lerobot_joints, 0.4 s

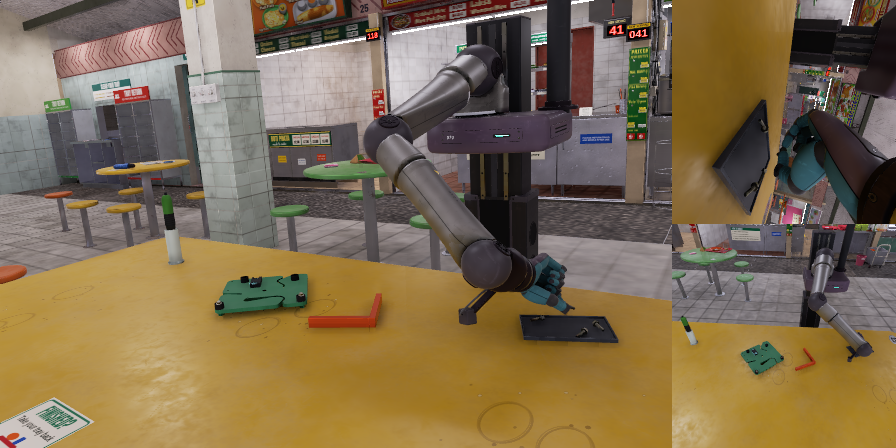R joints 12 112 65 62 142 -89 -8, 353 267 36, -43 69 -58, -87 -48 8, 0, tips 17 35 106, 19 56 108, 6 44 70, -10 40 63, -21 39 57. Torso joints 817. Base. Camera 1306 466 421, -79 -58 -22, -57 81 -8
{"j1.pos": 11.9, "j2.pos": 111.6, "j3.pos": 64.7, "j4.pos": 62.4, "j5.pos": 141.8, "j6.pos": -89.2, "j7.pos": -7.9, "grip.pos": 0, "thumb_x.pos": 17.3, "thumb_y.pos": 34.6, "thumb_z.pos": 105.7, "index_x.pos": 18.6, "index_y.pos": 56.1, "index_z.pos": 107.6, "middle_x.pos": 6.4, "middle_y.pos": 44.0, "middle_z.pos": 70.4, "ring_x.pos": -10.1, "ring_y.pos": 40.3, "ring_z.pos": 63.0, "little_x.pos": -21.4, "little_y.pos": 39.3, "little_z.pos": 57.1, "t1.pos": 816.7, "forward.pos": 0.0, "left.pos": 0.0, "turn_left.pos": 0.0}

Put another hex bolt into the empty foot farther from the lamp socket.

{"j1.pos": 24.7, "j2.pos": 106.1, "j3.pos": 61.0, "j4.pos": 75.3, "j5.pos": 138.7, "j6.pos": -81.3, "j7.pos": -2.3, "grip.pos": 0, "thumb_x.pos": 17.3, "thumb_y.pos": 35.6, "thumb_z.pos": 105.1, "index_x.pos": 18.5, "index_y.pos": 54.8, "index_z.pos": 106.9, "middle_x.pos": 6.4, "middle_y.pos": 44.0, "middle_z.pos": 70.2, "ring_x.pos": -10.2, "ring_y.pos": 40.4, "ring_z.pos": 62.9, "little_x.pos": -21.1, "little_y.pos": 39.3, "little_z.pos": 56.9, "t1.pos": 816.7, "forward.pos": 0.0, "left.pos": -0.1, "turn_left.pos": 0.0}
